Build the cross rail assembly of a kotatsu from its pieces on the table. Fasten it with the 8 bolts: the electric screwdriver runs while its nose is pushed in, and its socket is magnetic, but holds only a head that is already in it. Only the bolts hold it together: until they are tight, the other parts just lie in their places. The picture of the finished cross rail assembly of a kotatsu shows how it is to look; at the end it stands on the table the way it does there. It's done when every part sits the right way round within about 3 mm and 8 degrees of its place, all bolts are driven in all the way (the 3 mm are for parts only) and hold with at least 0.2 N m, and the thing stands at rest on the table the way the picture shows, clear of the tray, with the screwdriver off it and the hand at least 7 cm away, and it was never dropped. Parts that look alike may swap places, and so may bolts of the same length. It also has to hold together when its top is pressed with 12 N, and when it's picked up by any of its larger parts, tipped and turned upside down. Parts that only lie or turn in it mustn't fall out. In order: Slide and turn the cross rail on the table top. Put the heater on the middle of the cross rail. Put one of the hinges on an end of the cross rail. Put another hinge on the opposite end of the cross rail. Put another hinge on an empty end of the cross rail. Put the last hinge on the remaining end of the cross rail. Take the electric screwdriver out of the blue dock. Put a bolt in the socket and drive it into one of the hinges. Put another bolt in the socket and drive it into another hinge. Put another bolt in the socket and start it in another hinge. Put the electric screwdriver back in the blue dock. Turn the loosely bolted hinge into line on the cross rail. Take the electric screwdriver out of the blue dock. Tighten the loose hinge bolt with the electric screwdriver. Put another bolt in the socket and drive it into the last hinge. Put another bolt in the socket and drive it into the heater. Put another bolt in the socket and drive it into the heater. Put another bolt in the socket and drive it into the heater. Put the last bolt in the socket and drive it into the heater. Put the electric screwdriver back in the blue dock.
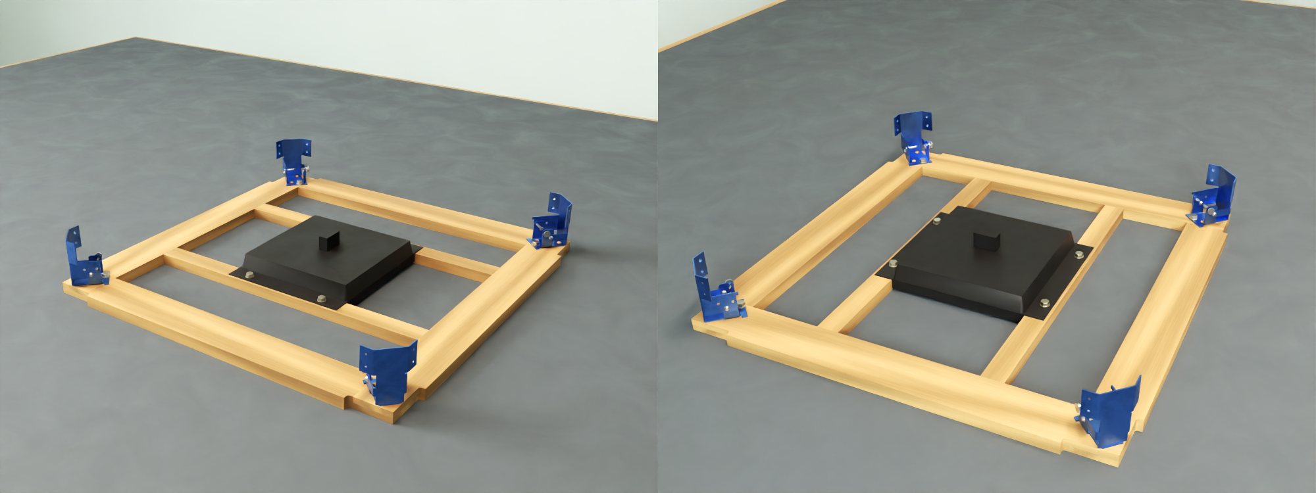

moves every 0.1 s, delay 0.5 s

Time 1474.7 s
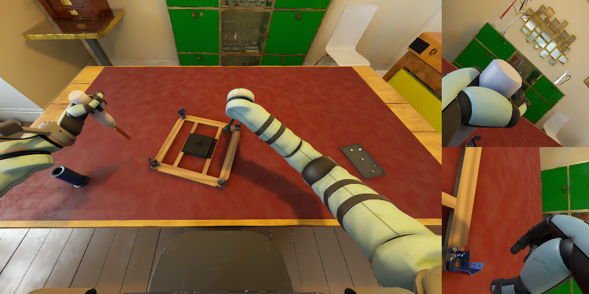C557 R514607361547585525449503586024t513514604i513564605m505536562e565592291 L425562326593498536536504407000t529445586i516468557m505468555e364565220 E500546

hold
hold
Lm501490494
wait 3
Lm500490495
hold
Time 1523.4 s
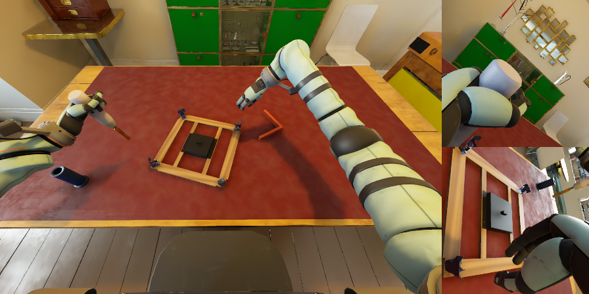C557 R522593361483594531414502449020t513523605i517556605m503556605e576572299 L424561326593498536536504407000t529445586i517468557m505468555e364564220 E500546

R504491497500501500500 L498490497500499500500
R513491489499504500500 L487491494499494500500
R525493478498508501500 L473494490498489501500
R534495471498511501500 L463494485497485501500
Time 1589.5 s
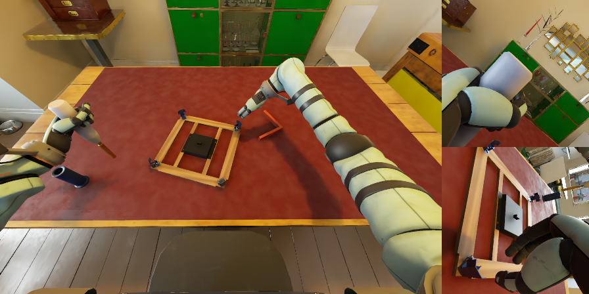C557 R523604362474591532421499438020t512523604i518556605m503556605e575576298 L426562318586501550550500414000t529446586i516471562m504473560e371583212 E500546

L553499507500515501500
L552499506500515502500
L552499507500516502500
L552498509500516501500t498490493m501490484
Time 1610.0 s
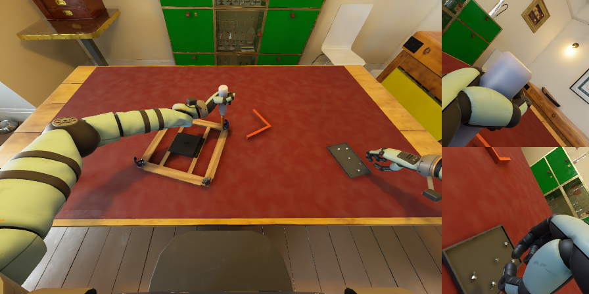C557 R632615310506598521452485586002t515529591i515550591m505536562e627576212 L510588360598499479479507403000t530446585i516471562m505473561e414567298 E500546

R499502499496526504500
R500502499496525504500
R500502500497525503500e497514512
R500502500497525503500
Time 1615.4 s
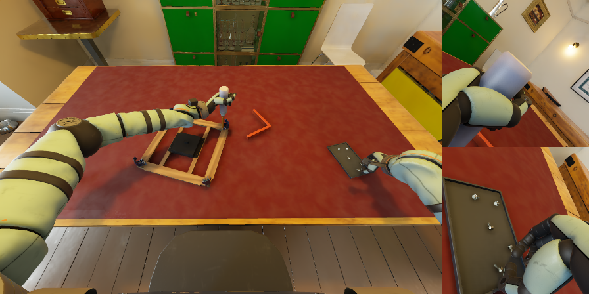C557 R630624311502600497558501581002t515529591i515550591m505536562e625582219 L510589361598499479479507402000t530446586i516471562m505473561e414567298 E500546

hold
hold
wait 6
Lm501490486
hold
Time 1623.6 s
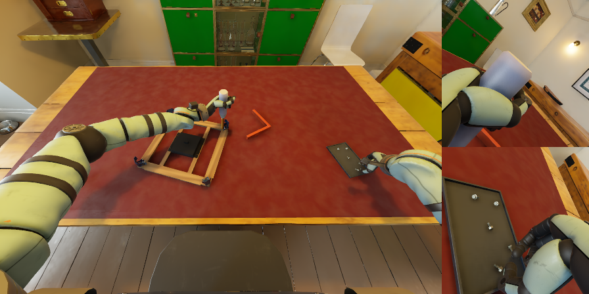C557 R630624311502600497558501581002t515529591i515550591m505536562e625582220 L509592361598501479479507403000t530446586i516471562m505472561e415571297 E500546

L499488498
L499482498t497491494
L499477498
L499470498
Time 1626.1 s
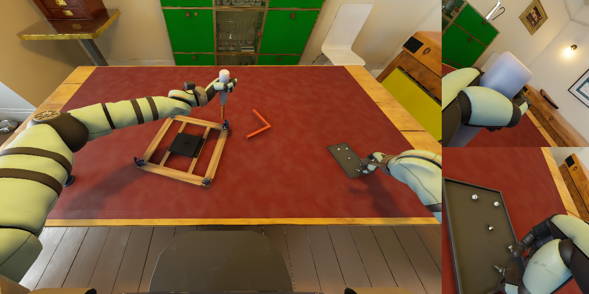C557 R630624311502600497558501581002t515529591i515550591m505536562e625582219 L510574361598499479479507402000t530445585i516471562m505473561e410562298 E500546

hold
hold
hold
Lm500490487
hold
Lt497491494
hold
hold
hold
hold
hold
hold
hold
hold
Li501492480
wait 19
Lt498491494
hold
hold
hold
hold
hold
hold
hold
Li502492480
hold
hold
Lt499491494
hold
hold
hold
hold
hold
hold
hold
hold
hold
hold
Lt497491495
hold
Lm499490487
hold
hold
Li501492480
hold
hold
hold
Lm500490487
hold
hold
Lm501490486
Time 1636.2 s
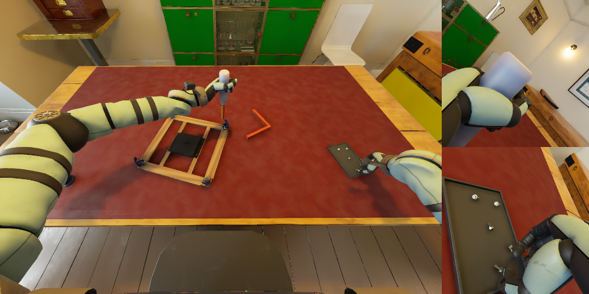C557 R630625311501600497559502581002t515529591i515550591m505536562e625583219 L510574361598499479479507402000t530446586i516471562m504473561e410562298 E500546

R499503499
R499502499
hold
hold
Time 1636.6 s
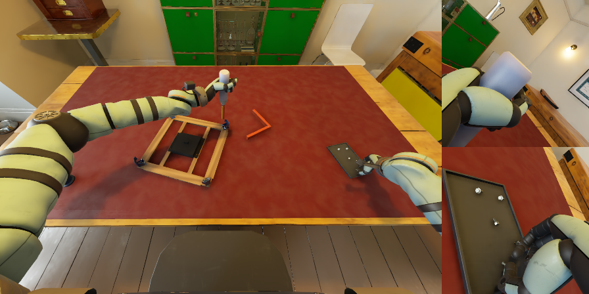C557 R630629311502600497562501579002t515529591i515550591m505536562e623586219 L510574361598499479479507402000t530446586i516471562m505473561e410562298 E500546

Ri500500501 Lm500490486
hold
hold
Ri500501501 Lm499490487
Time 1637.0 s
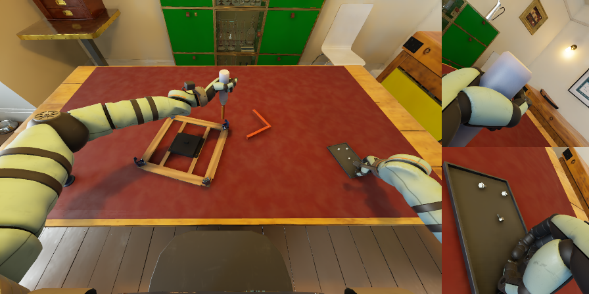C557 R630631311502600497562501578001t515529590i515550591m505536562e623587220 L510574361598499479479507402000t530446586i516471562m505473561e410562298 E500546

hold
hold
hold
Ri499501501
hold
hold
hold
hold
Lm500490486
hold
Li501492480
Ri499502501
hold
hold
hold
Lm501490487
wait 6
Lm500490486
hold
hold
hold
hold
Lm499490486
hold
hold
Ri499502502
hold
hold
Li502492480
Lm500490487
hold
hold
Ri499502501
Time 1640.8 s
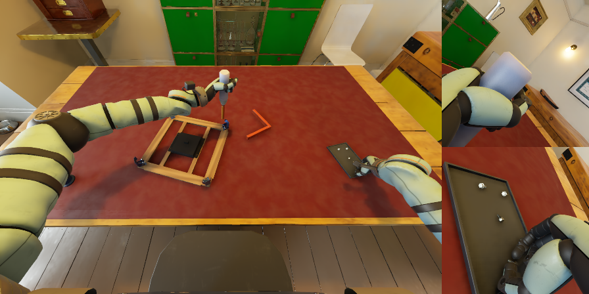C557 R630631311502600497562501578002t514529591i515550592m505536562e623586220 L510574361598499479479507402000t530446586i516471562m504473561e411562298 E500546

hold
Lm501490486
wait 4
R500500499t500502500i500500501
Rt500502499i500499499
Rt501504498i501496498m500500498
Rt501505498i501495498m500500497 Lm500490487
hold
Rt500503499i500497499m500500497
Rt500502499m500500497 Lm499490486
Rt500502499i500497499
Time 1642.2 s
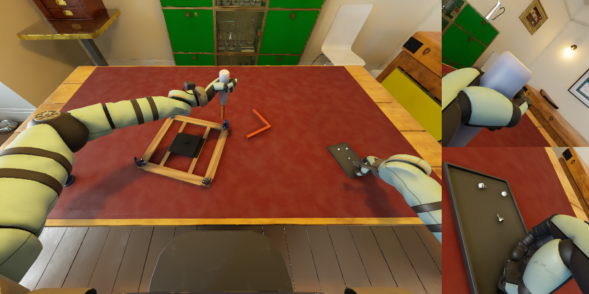C557 R630631311502600497562501578000t515531590i515549591m505536562e623587220 L510574361598499479479507402000t530446586i516471562m505473561e410562298 E500546

Rm500500497
Rt500503499
Rm500500498
Rm500501498
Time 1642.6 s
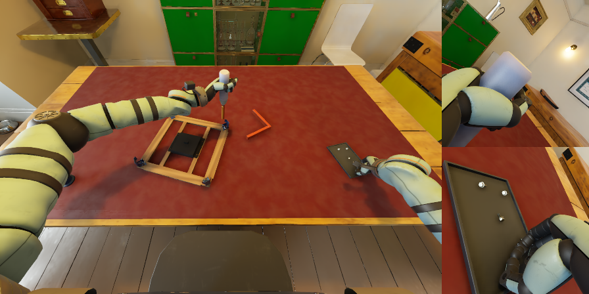C557 R630631311502600497562501578000t515534589i516546590m505536558e623587220 L510574361598499479479507403000t530446586i516471562m505473561e410562298 E500546

Ri501497499
Ri501496499
Rm500501499
R499495499 Lm500490487
R499490499t500504498
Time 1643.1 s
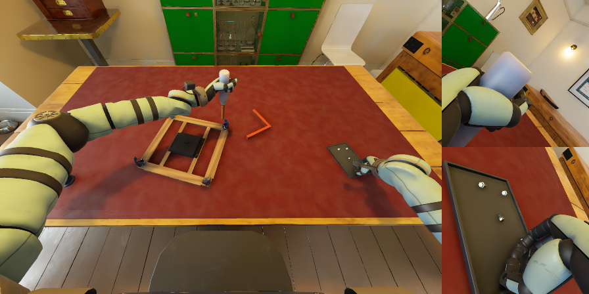C557 R630631311502600497562501578000t515534589i516545590m505536554e623587220 L510574361598499479479507402000t530446586i516471562m504473561e410562298 E500546

R499483498i500496498
R498477498500499499500
R490475500501496496500
R480477502502492492500
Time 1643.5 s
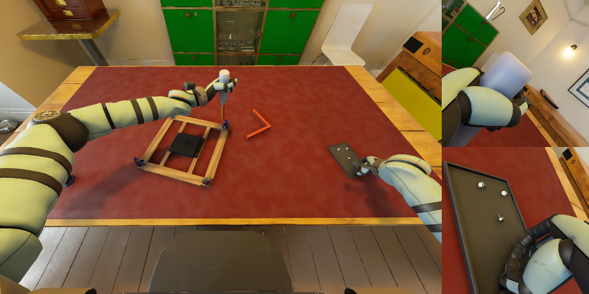C557 R630631311502600497562501578000t515534589i516545591m505538553e623586220 L510574361598499479479507402000t530446586i516471562m504473561e410562298 E500546

R470483504502488486500 Li501492480
R461490505503485482500
R457494506503484481500 Lm501490487
R457496507503484481500
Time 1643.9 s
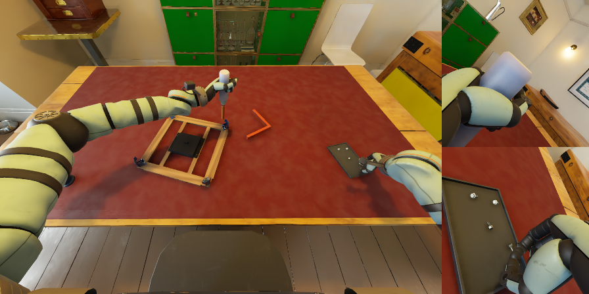C557 R628622311505600498560499580000t515534590i516545591m505538553e625583219 L510574361598499479479507403000t530446586i516471562m504473561e410562298 E500546

R458496508503484482500
R458494507503483482500
R458494507504483482500e493510519 L501496495501501500500
R458495506504484481500 L503494490501502499500
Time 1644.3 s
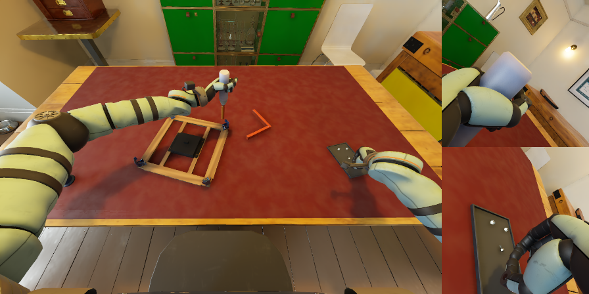C557 R613618313529595506539482590000t515534589i516545591m505538553e624585222 L510574361598499479479507402000t530446586i516471562m505473561e410562298 E500546

R458496505503484481500 L505491483501505498500
R459497505503483482500e492508522 L508488475502508498500m500490486
R460497505503483482500 L512484468503510497500
R461496505503483481500 L515480464503511496500
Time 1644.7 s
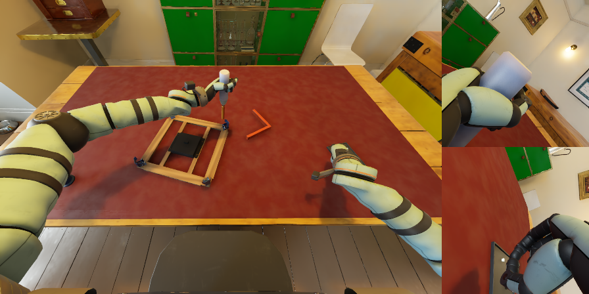C557 R594616316552583521509470595000t515534589i516545591m505538553e620591229 L510574360598499478478507403000t530446586i516471562m505473561e410562298 E500546

R461496505503483481500t501504499e492502525 L516479462503512496500
R460498505503483482500 L517479461503513496500m499490487
R460498506503483482500 L517480462503512496500
R461496507503483481500i501495497e490499528 L517483464504512496500
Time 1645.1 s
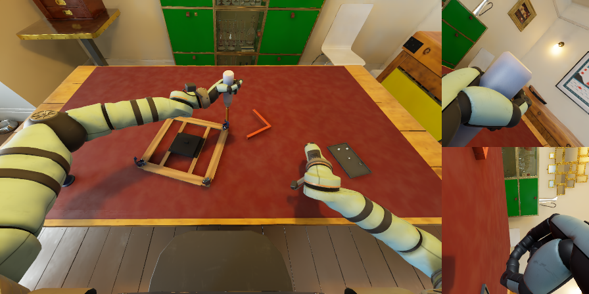C557 R577615319566563540476468591000t515534589i516544591m505538553e616596238 L515569350595496468469511406000t530446586i516471562m505473561e410561297 E500546

R461496506503483481500t500504498 L514492473503510497500
R462497506502484481500 L510503484501506498500
R463496507502484481500e489492530 L505508493501503499500
R463496508503483482500 L502508497i502492480
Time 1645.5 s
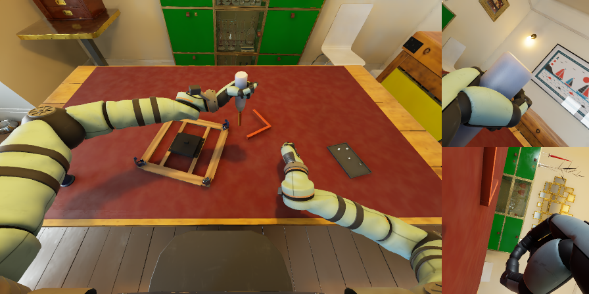C557 R559614322569540561445475579000t515534590i516545591m505538553e611598249 L523561333587492452453517413000t530446586i516471562m504473561e411559299 E500546

R465495507502484483500 L500504499
R469494505501486484500
R480491502501491490500 Lm500490486
R491490499501496496500e498493510
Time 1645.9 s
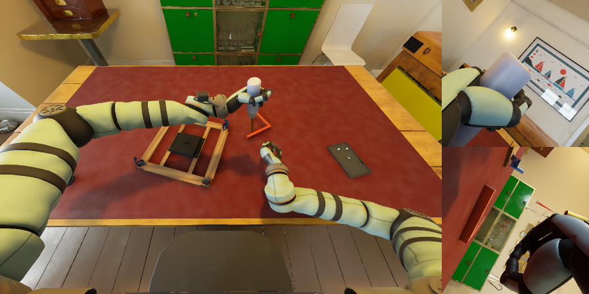C557 R542612325560517578422491562000t515534590i516544591m505538553e606597261 L528561325581490443445521419000t530446586i516471562m504473561e415560300 E500546

R497492498
Lm501490487
hold
hold
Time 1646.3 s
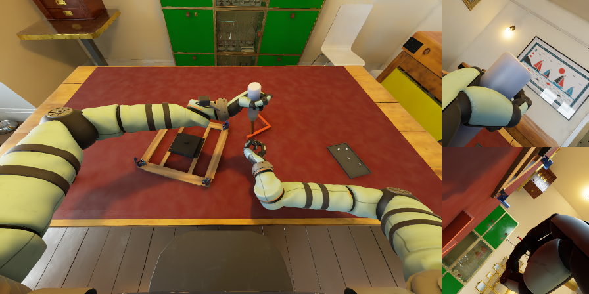C557 R530610327546502589411508545000t515534590i516544591m505538553e602593270 L528563325581490443445521419000t530446586i516472562m504473561e416561300 E500546

hold
hold
hold
Lm500490487
hold
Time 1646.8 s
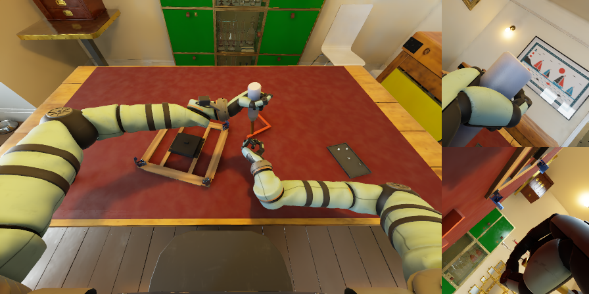C557 R529608327545501589411509544000t515534590i516544591m505538553e602592272 L528563325581490443445521419000t530446586i516472562m505473561e416561300 E500546

hold
hold
Lm499490487
hold
hold
hold
hold
hold
hold
hold
Lm500490487
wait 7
Li501492480
Lm501490487
hold
hold
hold
hold
hold
Lm500490487
hold
hold
hold
Lm499490487
L500498499501498500500
L500498500500494499500
L501498500499491499500
L501499500499489499500
L500498500499490499500i502492480
L500498500
L500498499500498499500
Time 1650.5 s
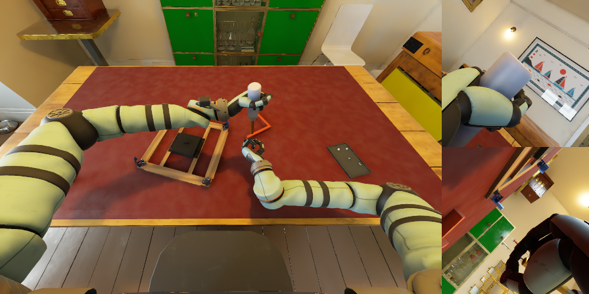C557 R529608327545501589411509544000t515534590i516544591m505538553e602592272 L528563326584489446449522417000t530446586i516472562m504473561e415564299 E500546

Lm501490487
hold
Li502492481
hold
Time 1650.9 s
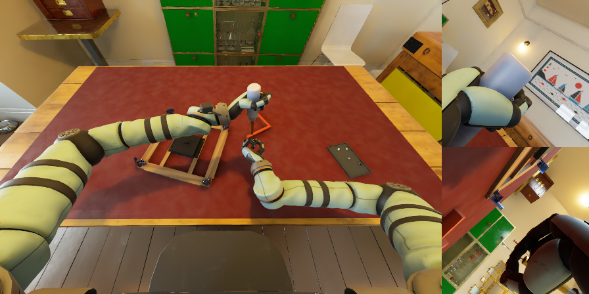C557 R529608327545501589411509544000t515534590i516544591m505538553e602592272 L529563327589488457460521411000t530446586i516472561m504473561e414574295 E500546

hold
hold
hold
hold
hold
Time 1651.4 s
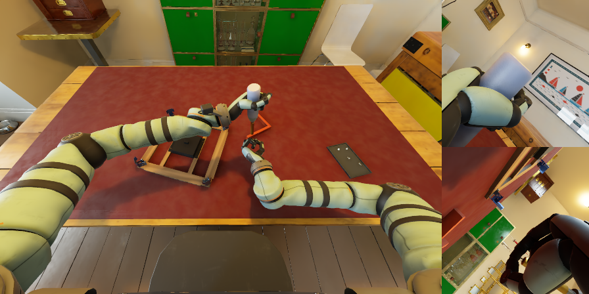C557 R529608327545501589411509544000t515534590i516544591m505538553e602592272 L529563327590487458461521410000t531446586i516472562m504473561e414575294 E500546

hold
Lm500490487
hold
hold
hold
Lm499490487
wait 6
Li501492481
Lm500489487
hold
hold
Lm501490487
hold
hold
hold
Li502492481
hold
hold
hold
hold
hold
Lm500490487
Ri501495496
hold
Rt500504499
hold
hold
Lm499490487
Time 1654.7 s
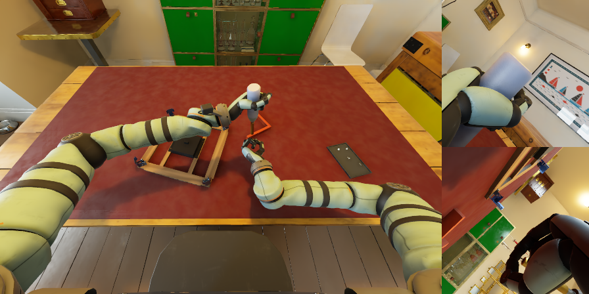C557 R529608327545501589411509544000t515534590i516544591m505538553e602592272 L529563327590487458461521410000t530446586i516472562m505473561e414575294 E500546

Rt500504497i500497499
hold
hold
Ri501496499
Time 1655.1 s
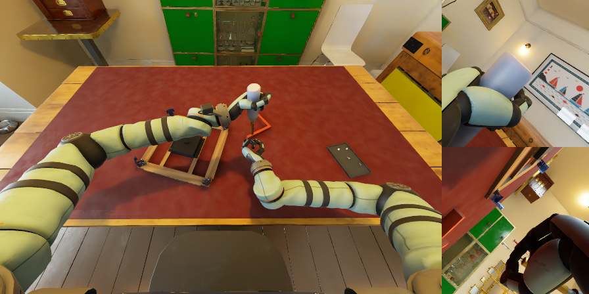C557 R529608327545501589411509544000t515534590i516543590m505538553e602592272 L529563327590487458461521410000t530446586i516472562m505473561e414575294 E500546

Lm500490487
hold
Rt500505497
hold
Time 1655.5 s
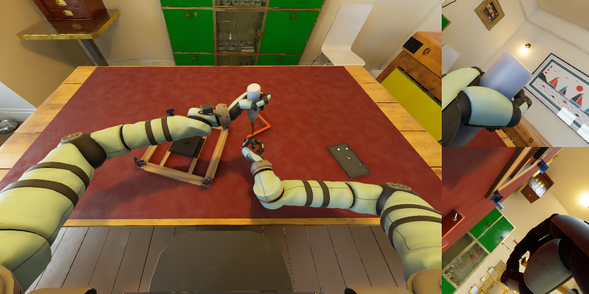C557 R529608327545501589411509544000t515535590i516543590m505538553e602592272 L529563327590487458461521410000t530446586i516472562m504473561e414575294 E500546

hold
Ri500496498 Lm501490487
hold
hold
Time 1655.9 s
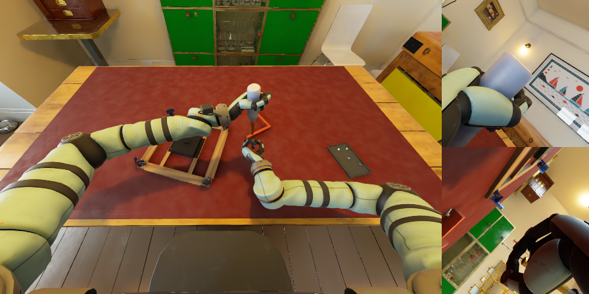C557 R529608327545501589411509544000t515535590i517543591m505538553e602592272 L529563327590487458461521410000t530446586i516472562m504473561e414575294 E500546

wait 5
Lm500490487
R497498502
R500498499
hold
hold
hold
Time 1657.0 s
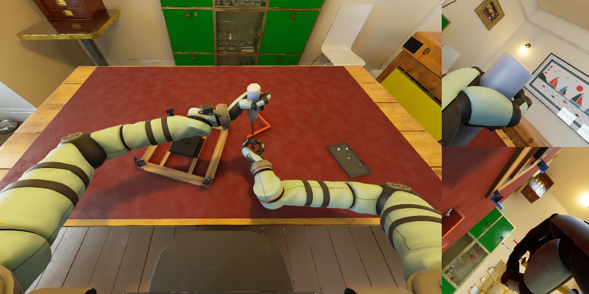C557 R529608327545501589411509544000t515535590i516543591m505538553e602592272 L529563327590487458461521410000t531446586i516472562m505473561e414575294 E500546

R499499499 Lm499490486
hold
Li501492482
hold
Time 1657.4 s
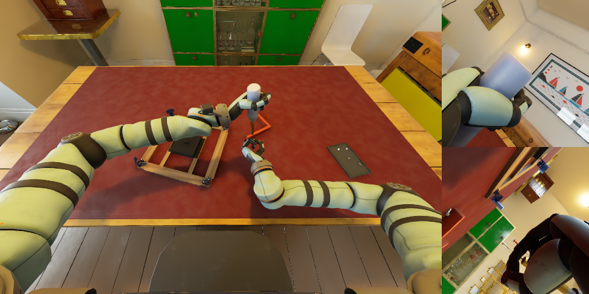C557 R529608327545501589411509544000t515535590i516543591m505538553e602592272 L529563327590487458461521410000t531446586i516472562m505473561e414575294 E500546

hold
hold
Lm500490487
hold
hold
hold
Lm501490487
hold
hold
Li502492482
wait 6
Lm500490487
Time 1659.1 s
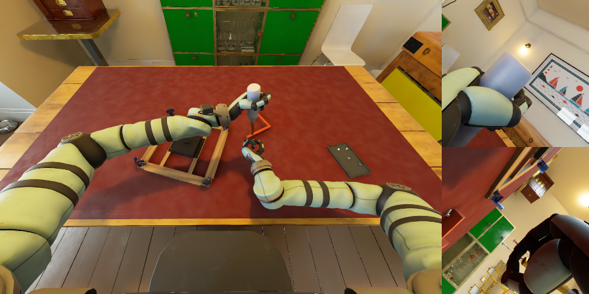C557 R529608327545501589411509544000t515535590i516543591m505538553e602592271 L529563327590487458461521410000t530446586i516472562m505473561e414575294 E500546

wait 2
L499497498
L497495498
L489494499500498501500
L476495499499495501500m499490487
L464497498499492501500
L454498497499490501500
L448498498498489501500
L447497499498488502500
L448496498498489502500
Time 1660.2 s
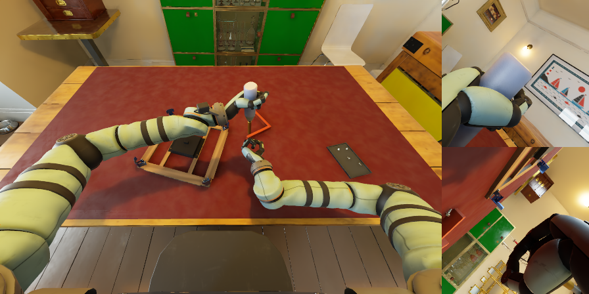C557 R529608327545501589411509544000t515535590i516543591m505538553e601592271 L521562327592487463466519408000t530446586i516472562m504473561e409577292 E500546

L448497497498489501500m500490487
L448498497498488501500
L448498498498489501500
L449499499498489501500
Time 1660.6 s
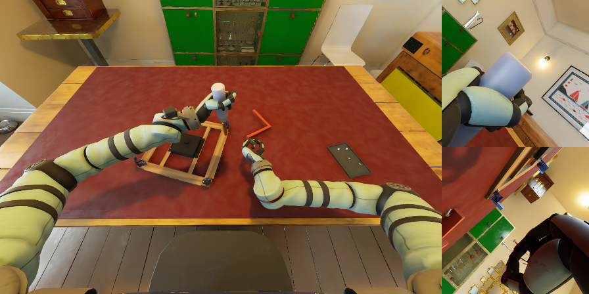C557 R529608327545501590411509544000t515535590i516543591m505538553e602592272 L501562327597489478480516403000t530446586i516472562m504473561e393585276 E500546

L449499499498488501500m501490487
L449498498498488501500
L450497497498489501500
L451497497498488502500
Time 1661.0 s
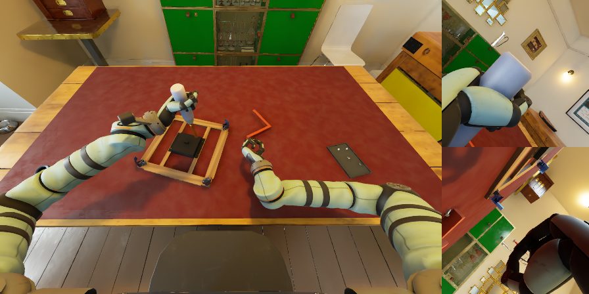C557 R529608327545501590411509544000t515535590i516543591m505538553e602592272 L477561327599490496497512401000t530446586i516472561m504473561e379585258 E500546

L450496497498488502500
L451496497498489501500
L454496498498489501500
L462497499499491501500
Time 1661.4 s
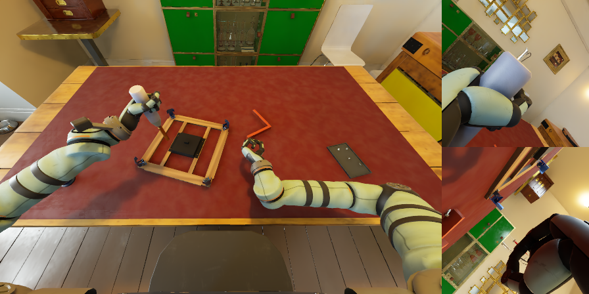C557 R529608327545501590411509544000t515535590i516543591m505538553e602592272 L454562326599493514515509402000t531445586i516471561m505473561e370578240 E500546

L475498499499494500500
L486499499499496500500m500490487
hold
hold
